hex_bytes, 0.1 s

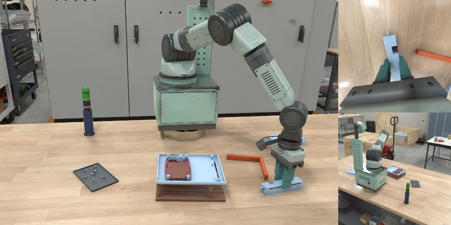R 364 539 832, 0 100 0, -30 0 96, 26. Camera 573, 0 35 94, 100 -1 0

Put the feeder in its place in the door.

8008057BA81B8057E2FFF
